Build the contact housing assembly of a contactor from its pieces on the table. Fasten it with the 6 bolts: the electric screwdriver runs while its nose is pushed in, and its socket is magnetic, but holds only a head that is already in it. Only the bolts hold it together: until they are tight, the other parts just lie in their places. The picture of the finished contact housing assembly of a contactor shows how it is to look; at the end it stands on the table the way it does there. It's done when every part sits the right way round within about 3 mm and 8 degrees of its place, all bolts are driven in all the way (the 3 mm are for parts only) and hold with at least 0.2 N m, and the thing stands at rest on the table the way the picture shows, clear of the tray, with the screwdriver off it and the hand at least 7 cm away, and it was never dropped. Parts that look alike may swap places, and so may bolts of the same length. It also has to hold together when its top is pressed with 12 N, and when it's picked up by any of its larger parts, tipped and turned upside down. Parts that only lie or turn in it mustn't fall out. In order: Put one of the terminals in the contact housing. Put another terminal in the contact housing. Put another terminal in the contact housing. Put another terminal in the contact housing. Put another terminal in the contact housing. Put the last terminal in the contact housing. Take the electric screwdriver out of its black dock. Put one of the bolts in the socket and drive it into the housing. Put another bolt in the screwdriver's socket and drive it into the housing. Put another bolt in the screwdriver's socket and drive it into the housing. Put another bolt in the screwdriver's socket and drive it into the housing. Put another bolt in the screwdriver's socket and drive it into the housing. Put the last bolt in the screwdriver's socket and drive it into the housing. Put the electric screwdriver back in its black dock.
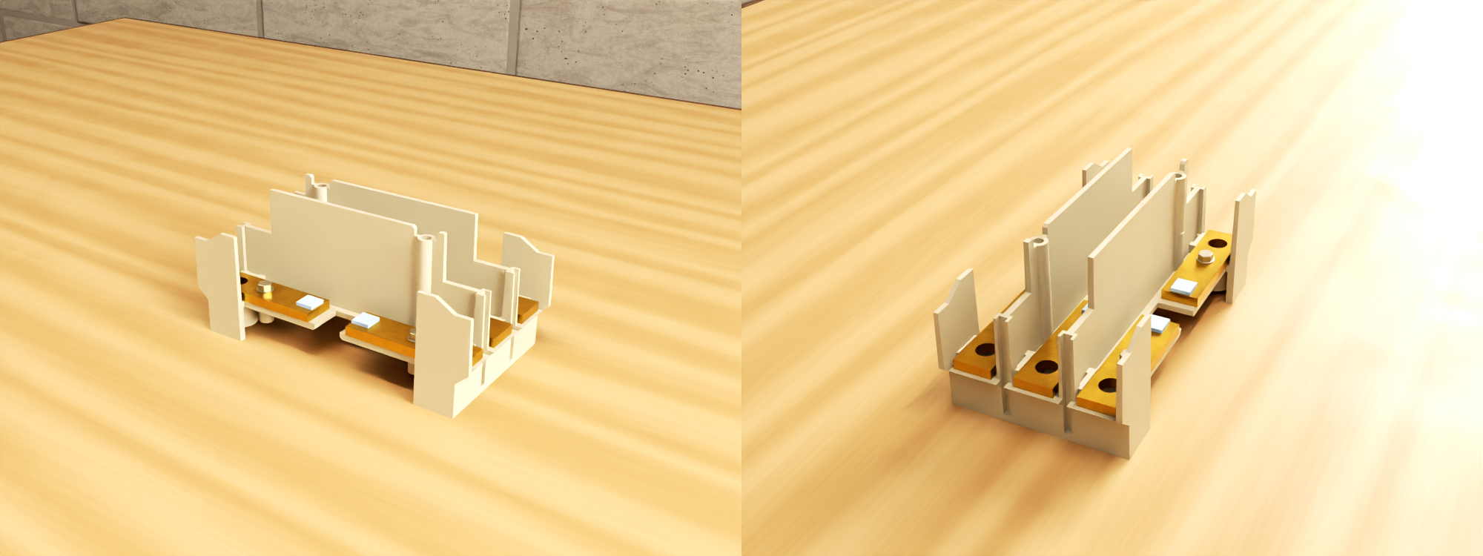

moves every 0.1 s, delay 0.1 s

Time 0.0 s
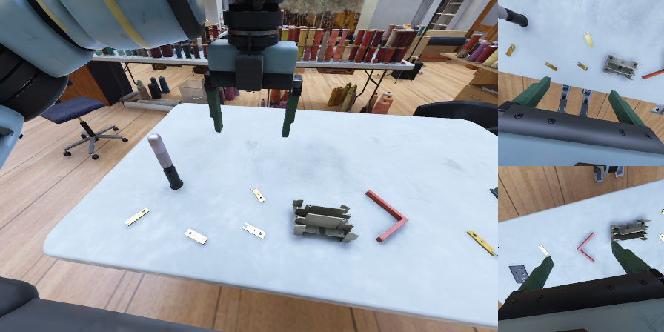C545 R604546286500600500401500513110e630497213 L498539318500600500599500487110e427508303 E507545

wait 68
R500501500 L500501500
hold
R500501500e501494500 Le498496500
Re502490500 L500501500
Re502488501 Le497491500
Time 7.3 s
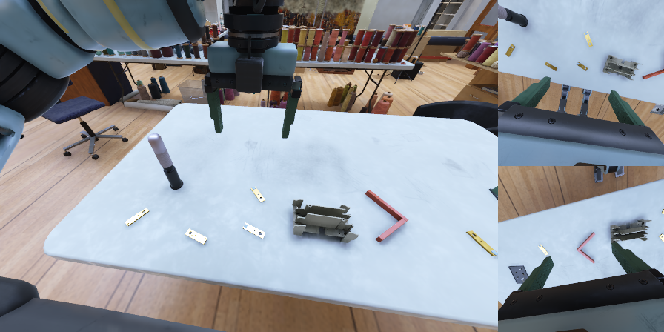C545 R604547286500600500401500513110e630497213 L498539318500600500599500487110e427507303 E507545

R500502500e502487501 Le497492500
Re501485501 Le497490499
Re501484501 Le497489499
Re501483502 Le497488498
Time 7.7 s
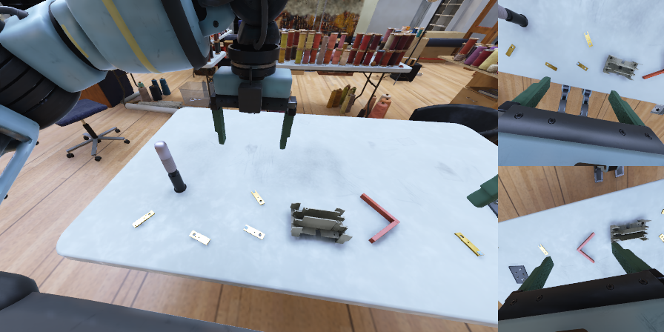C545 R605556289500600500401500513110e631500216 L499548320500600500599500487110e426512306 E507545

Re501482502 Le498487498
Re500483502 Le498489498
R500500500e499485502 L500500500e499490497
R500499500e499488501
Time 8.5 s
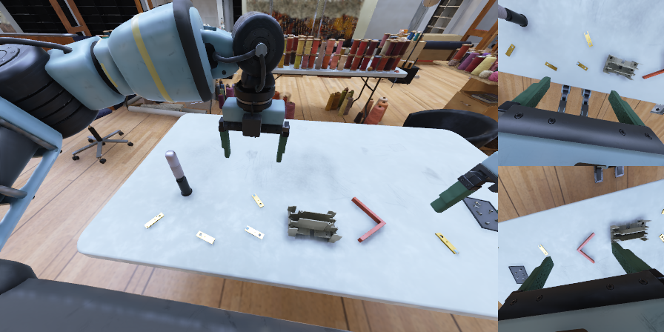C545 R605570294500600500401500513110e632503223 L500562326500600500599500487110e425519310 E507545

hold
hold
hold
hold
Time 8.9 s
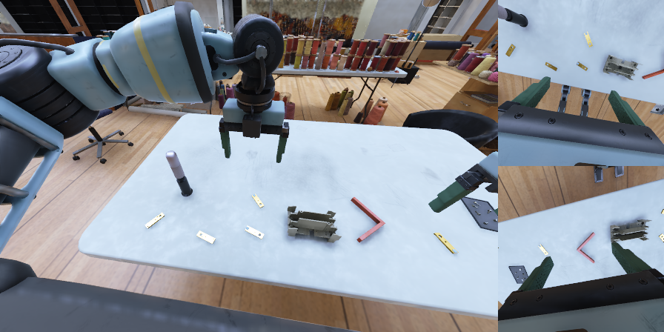C545 R605570295500600500401500513110e632503223 L500563327500600500599500487110e425519310 E507545

hold
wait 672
B500497500
B501492500
B502486500
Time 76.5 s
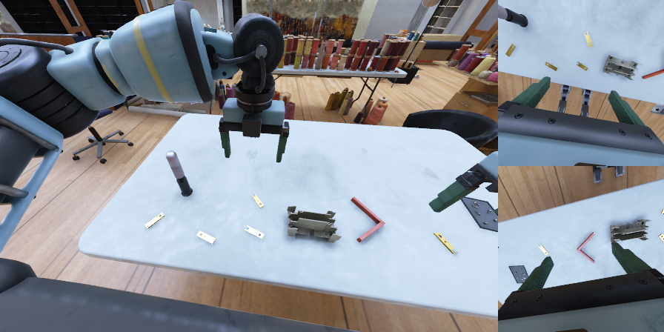C545 R605570295500600500401500513110e632503223 L500563327500600500599500487110e426519310 E507545

B503481500
B504477500
B504473500
B505469500
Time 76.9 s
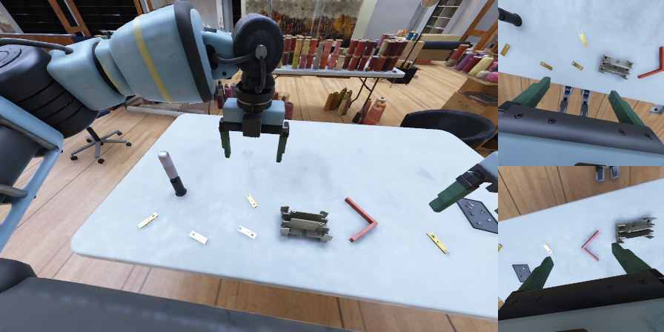C545 R605570295500600500401500513110e632503223 L500563327500600500599500487110e425519310 E507545

B505467500
B505465500
B505464500
B506463500
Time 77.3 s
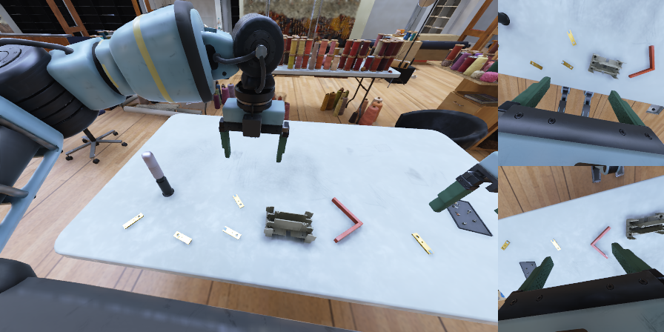C545 R605570295500600500401500513110e632503223 L500563327500600500599500487110e425519310 E507545

B506464500
B505465500
B505467500
B504470500
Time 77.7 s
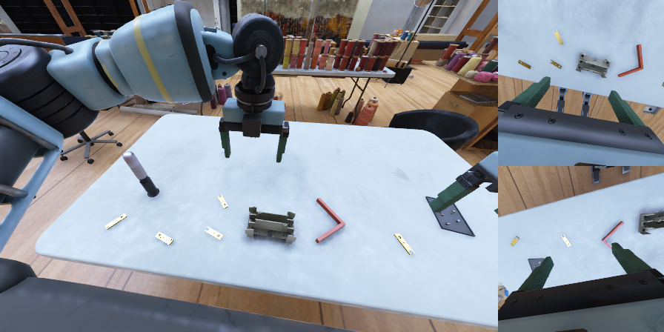C545 R605570295500600500401500513110e631503223 L500563327500600500599500487110e425519310 E507545

B504474500
B503478500
B503482500
B502487500
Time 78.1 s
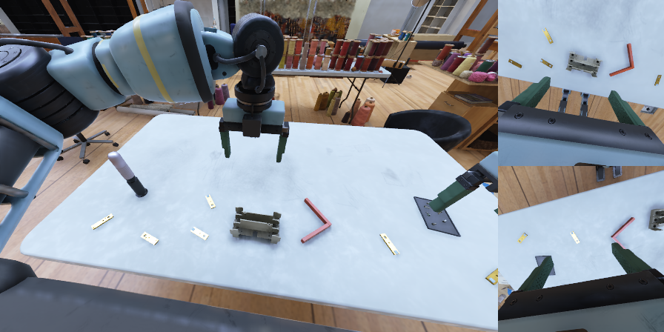C545 R605570295500600500401500513110e631503223 L500563327500600500599500487110e425519310 E507545

B501492500
hold
hold
hold
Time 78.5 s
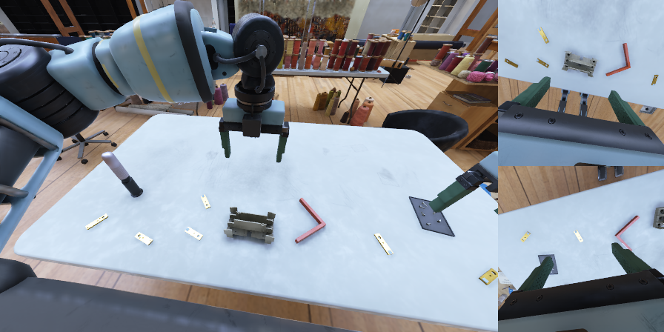C545 R605570295499600500401499513110e631503223 L500563327500600500599500487110e425519310 E507545

hold
hold
hold
hold
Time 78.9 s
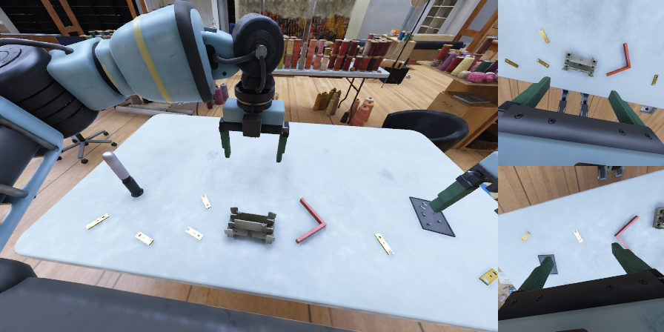C545 R605570295500600500401500513110e632503223 L500563327500600500599500487110e425519310 E507545

hold
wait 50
R502501499500501500500
R505502498500502500500
R509504496501503501500
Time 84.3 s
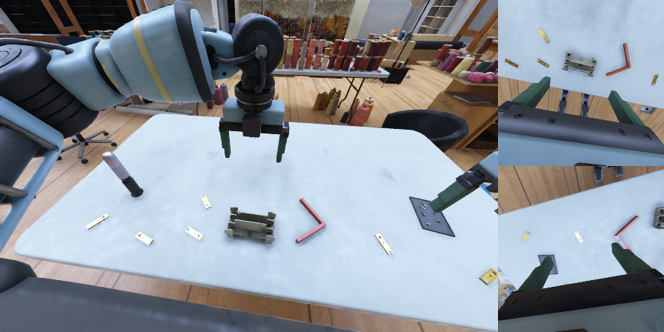C545 R606570295500600500401500514110e632503223 L500563327500600500599500487110e425519310 E507545

R512505495501505501500e505508489
R514507493501506502500
R515510492501507502500e507513486
R515513491501508503500
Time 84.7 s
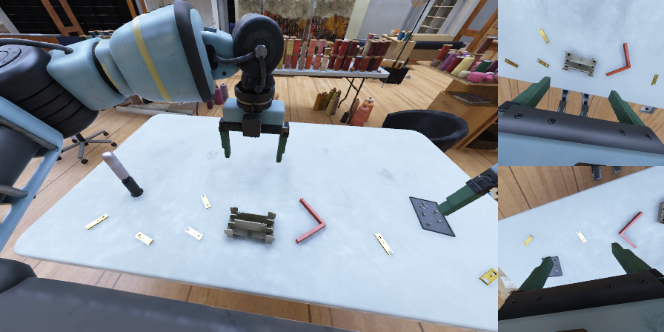C545 R610572292498600502402498520110e634507218 L500562327500600500599500487110e425519310 E507545

R515516491501508503500e508519485
R514520490500508504500
R511522491500508505500
R508526493500507505500
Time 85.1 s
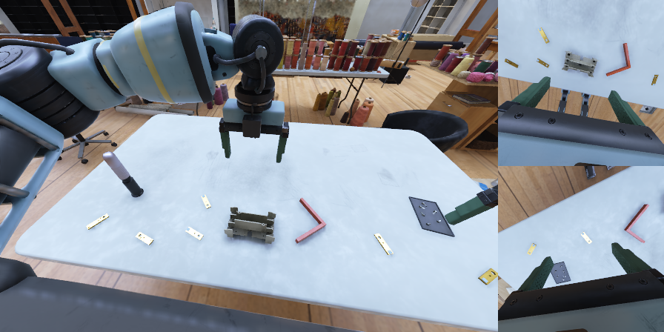C545 R617580289493600503406492532110e638516212 L500563327500600500599500487110e425519310 E507545

R504529495500506505500e506532492
R499532497500506505500e506537495
R495533500499504505500e505540499
R491533504499503505500
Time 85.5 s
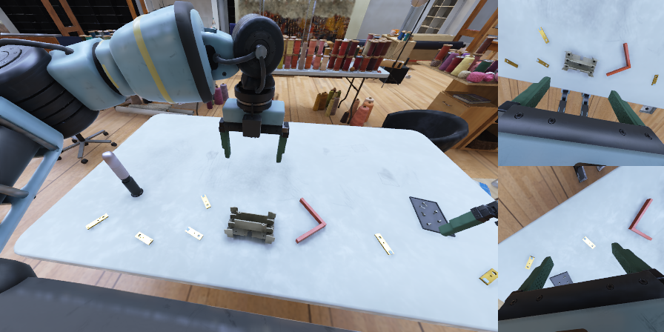C545 R619592286485599504410484541110e641530208 L500563327500600500599500487110e425519310 E507545

R486536507499501505500e501540510
R483533511499500503500e499537515 Le500502501
R479530514499498502500e497534521
R476525519499496501500e495528526
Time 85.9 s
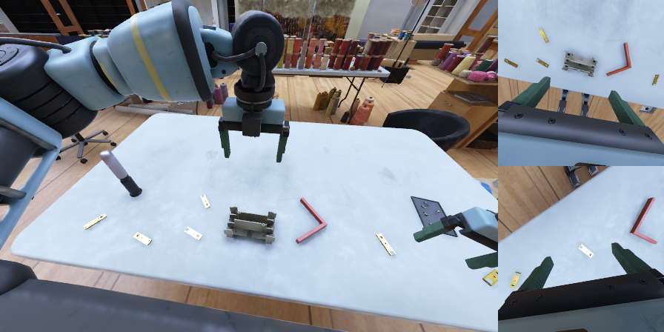C545 R613606288478597502412479543110e641546211 L499562326500600499599500487110e425519310 E507545

R472531518498495500500e493530530
R473522522500494498500e492523531
R472519521500493497500e491519533
R472515520500493496500e490514534
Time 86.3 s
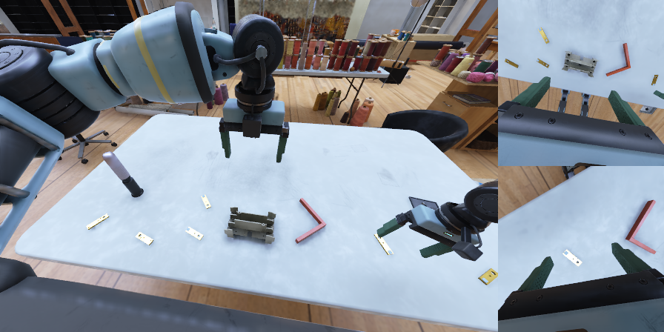C545 R602618298478598500409480537110e639560225 L500563327500600500599500487110e425519310 E507545

R474511520500493495500e489509533
R477508520501492494500e489506532
R479507518501492494500e489503530
R481505516501493494500e489501527
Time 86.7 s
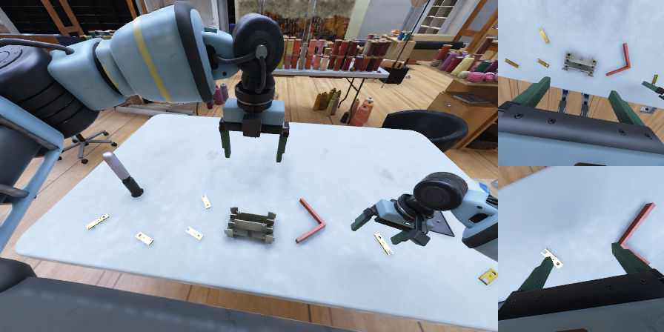C545 R591623306486599498405487527110e634564239 L500563327500600500599500487110e425519310 E507545

R484502515502494494500e490498524
R487502513502495494500
R490500511502496495500e492497517
R492499508501496496500
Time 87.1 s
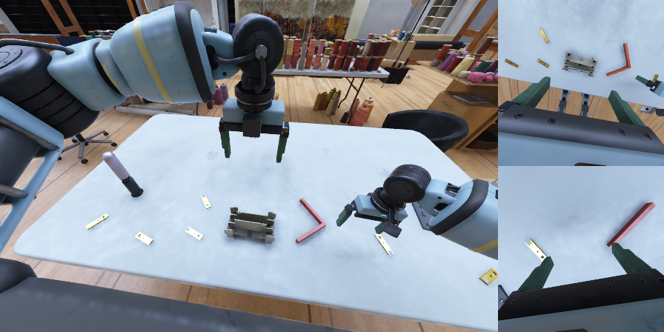C545 R584625313495600499402495517110e629564250 L500563327500600500599500487110e425519310 E507545

R495499506501497497500
R497501503
R499500502
hold
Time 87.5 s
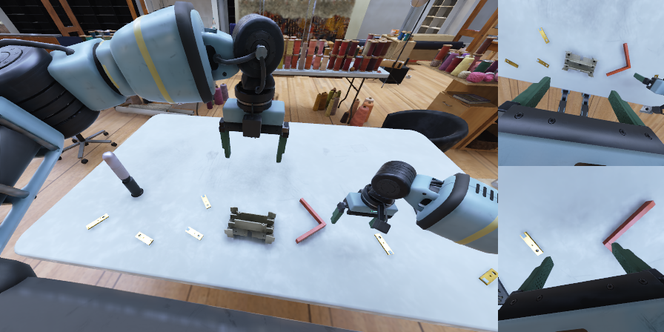C545 R581625316499600500401500513110e627564254 L500563327500600500599500487110e425519310 E507545

hold
hold
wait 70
R500500500500500500493 L500500500500500500484
R497499501501500502500 L497503500500499500500
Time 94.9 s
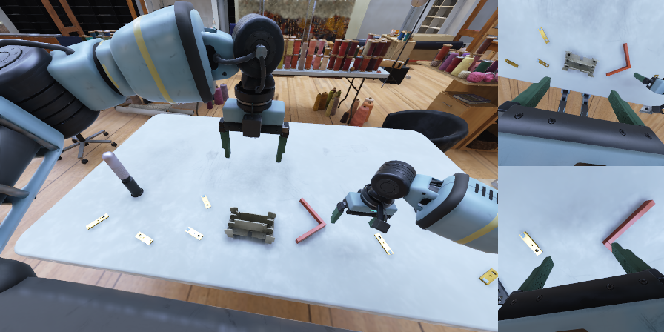C545 R581625316499600500401499513110e627564254 L500563327500600500599500487109e425519310 E507545

R492498504501500506484e501497500 L492507499500497500460
R482496508501500513500 L483514497500493500460
R471492514503500521491 L473521495500489500460
R461488518504500528500 L466528494500486500467
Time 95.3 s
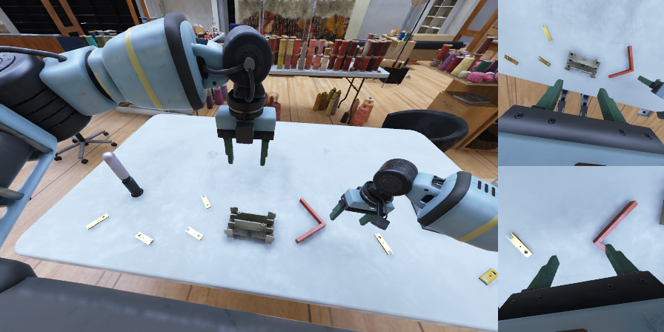C545 R575624318485599502402485513081e627563254 L494567326500600500600500494058e421521310 E507545

R457485520504500531500 L462531493500484500500
R456484520504500533500 L461531492500484500500
R456483521505500533500 L459531493500484500500e460513487
R457482521505500533500 L459530495500484500500
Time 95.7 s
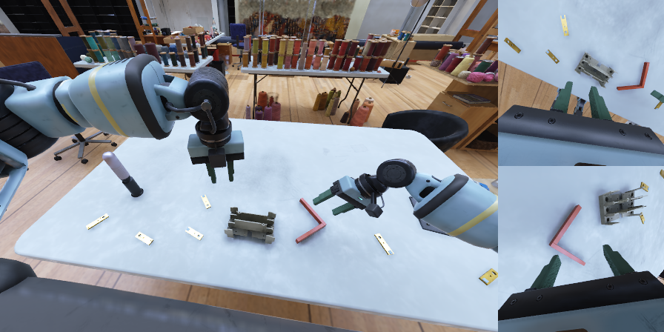C545 R557617327443582507419442511080e625569254 L478580323500600500598500517032e405527308 E507545

R458482521504500533500 L460530495499484500500
R459482520504501533500 L461532494499484500500
R460480519505501534500 L461534493500484500500
R461481518504500532500e469533509 L460535493500484500500
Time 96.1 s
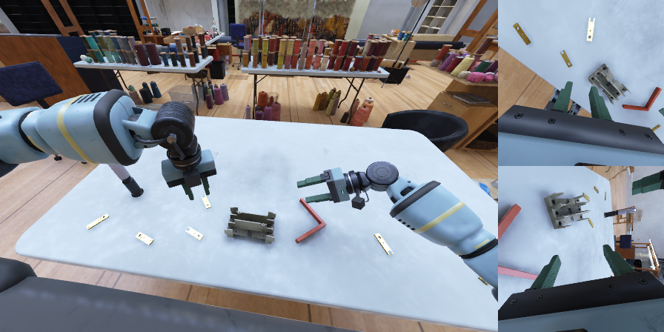C545 R539609336411544512456410506080e617581257 L461594321500600500591500541032e388534300 E507545

R462483517504500530500 L458535493500484500500e467514474
R464486515503500524500 L457534494500484500500
R468489511502501516500 L459532495500484500500
R475495507501501509500 L459534494500484501500
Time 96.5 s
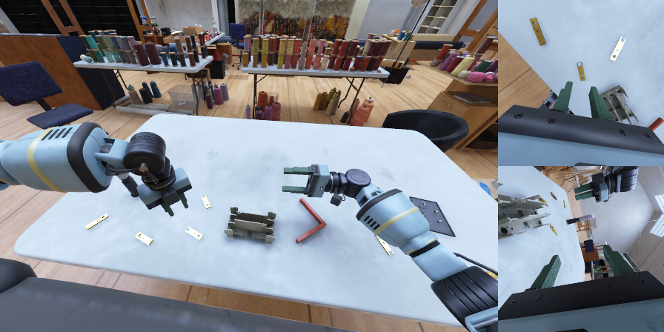C545 R524601343401505513495400501080e602593261 L442609318500600500579500562032e374540289 E507545

R483498504501500504500 L459534494500483501500
R490500501 L459533494500483500500
L460531495500484500500
L461531494500485500500
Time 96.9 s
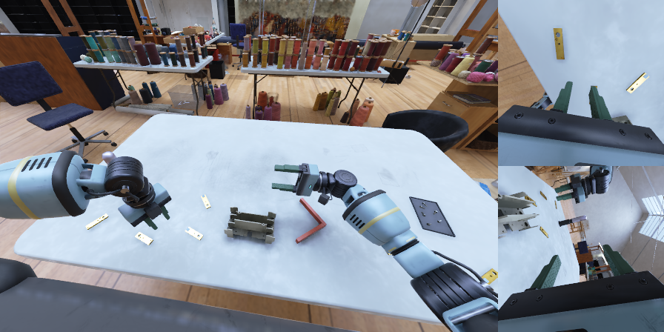C545 R517600344401500513500400500080e595596264 L425623315500600500561500579032e364546276 E507545

L462532494500486500500
R500500500 L466531495500489500500
L473528496500493500500
L482521497500496500500
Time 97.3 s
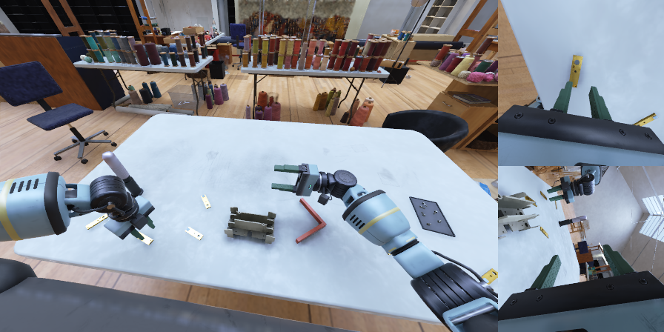C545 R517600344401500513500400500080e595596264 L409637313500600499545500589032e358549267 E507545

L490512498e499499498
L496505499
L499502500
hold
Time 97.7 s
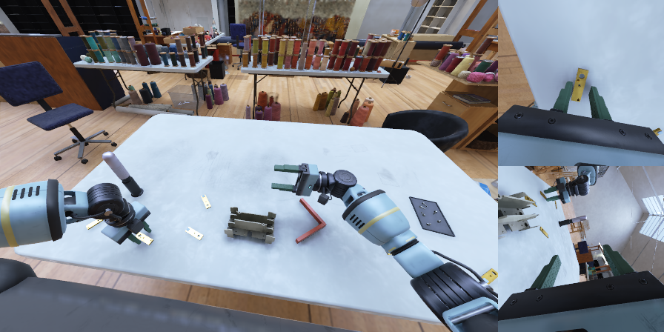C545 R517600345401500513500400500080e595596264 L405642312500600500543500590032e358549265 E507545

hold
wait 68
L500501499
L499505498
L499507498
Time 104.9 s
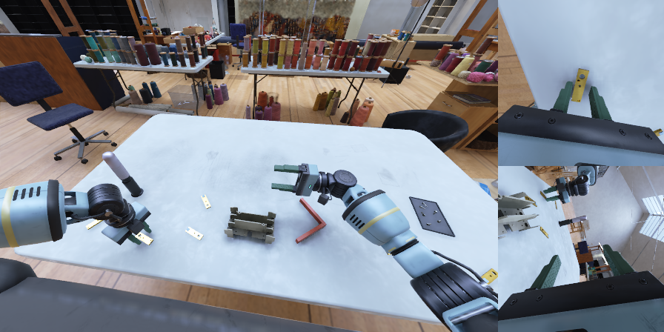C545 R517601344401500513500400500080e595596264 L405642312500600500543500590032e358549265 E507545

L500508499
L500506499500500501477
hold
hold
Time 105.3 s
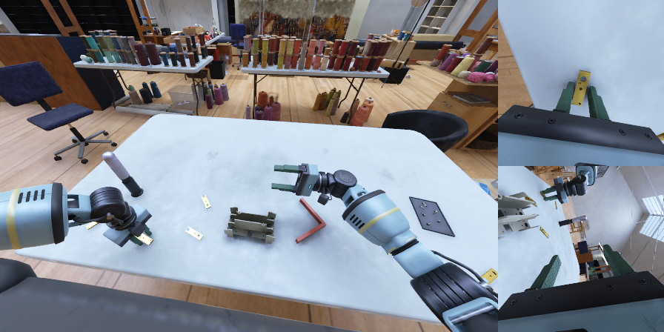C545 R517601344401500513500400500080e595596264 L405645312500600500543500590021e358550266 E507545

hold
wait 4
L499500498
L500496498
L504488500500500498500
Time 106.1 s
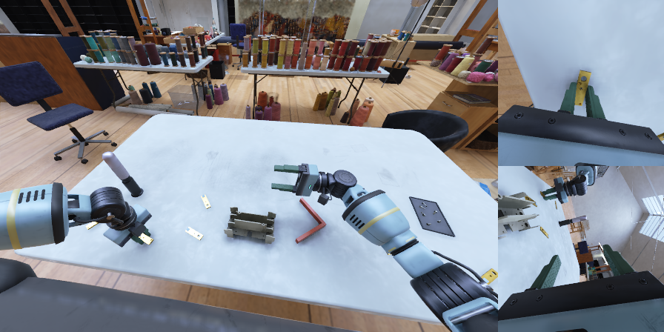C545 R517601344401500513500400500080e595596264 L405645312500600500543500590018e358550266 E507545

L512480504500499495500
L522478507498498490500
L533478511497497485500
L542479514497496482500
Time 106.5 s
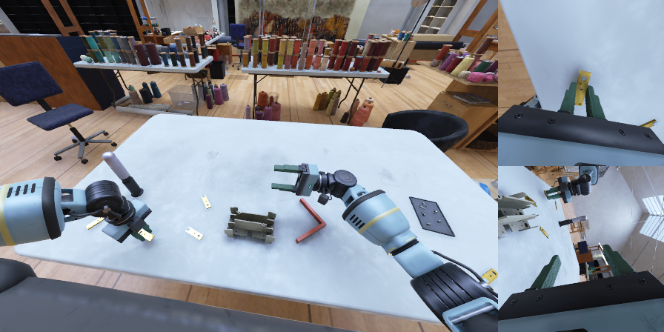C545 R517600344401500513500400500080e595596264 L410638313507600499542498591018e357549265 E507545

L546481516496496480500
L548481517496496478500e509501517
L549480517496496478500
L551480517496496478500
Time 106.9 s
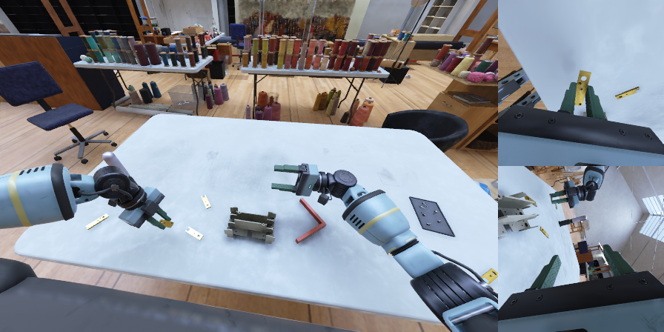C545 R517601344401500513500400500080e595596264 L430629319536593494535493594018e360549271 E507545

L552481517495496478500
L551480516495496479500
L549480515495496479500
L548480516494497479500e517514518
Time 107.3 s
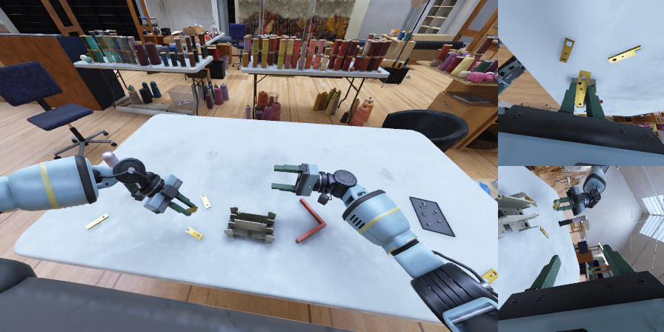C545 R517600344401500513500400500080e595596264 L452620326564577491526490596018e366552279 E507545

L547481518494497478500
L548482520494497479500
L548484519493498479500
L548485518493498479500
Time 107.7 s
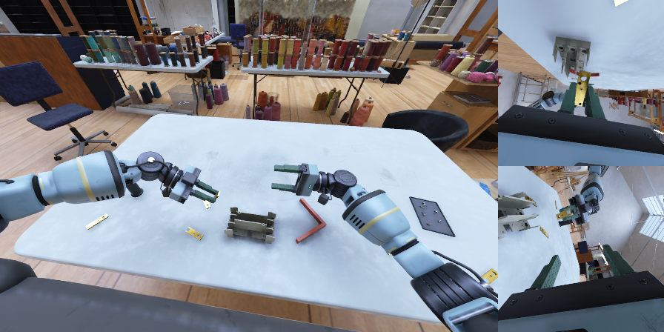C545 R517600344401500513500400500080e595596264 L473612334585552488519492598018e375561287 E507545

L547485518494498479500
L546485517494498479500e536528513
L545485515494498481500
L543488512495499484500
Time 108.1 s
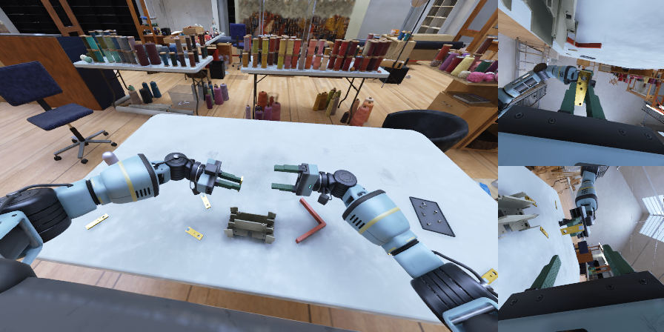C545 R517600344401500513500400500080e595596264 L493605342597522486515497599018e390573294 E507545

L538493506496500489500
L529496502497499494500
L519497499499499498500
L510499498
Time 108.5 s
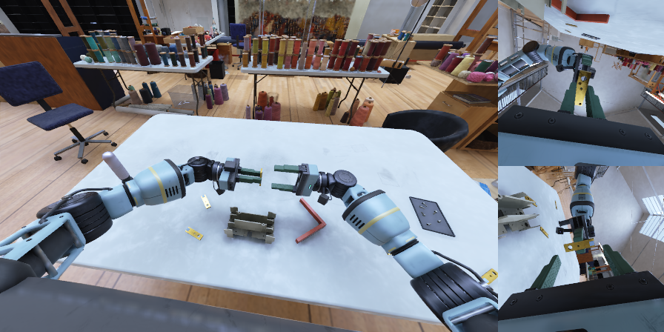C545 R517601344401500513500400500080e595596264 L509601345599503486514501599018e404581297 E507545

hold
hold
hold
L500500500
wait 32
R497500500
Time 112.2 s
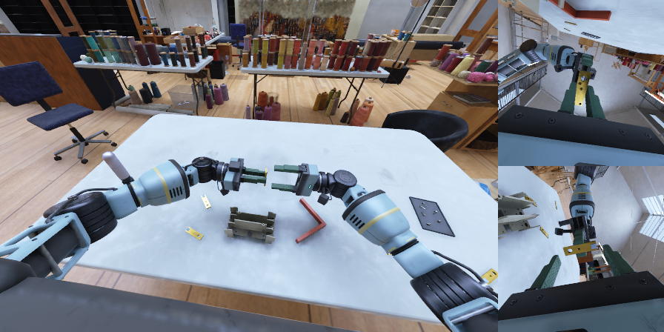C545 R517601344401500513500400500080e595596264 L512601345599503486514501599018e406582298 E507545

R492500499
R488500499
R487500500499499500500
R489500501
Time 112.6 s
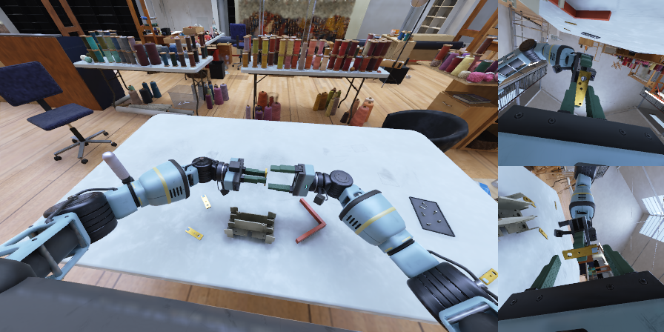C545 R514601344401500513500400500080e594597264 L512601345599503486514501599018e406582298 E507545

R491500502
R495500501
hold
R500500500
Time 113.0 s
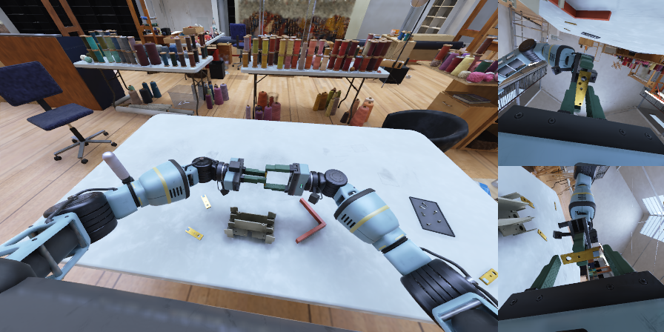C545 R510601345401500512500400501080e591597265 L512601345599503486514501599018e406582298 E507545

R500500500500500500477
hold
hold
hold
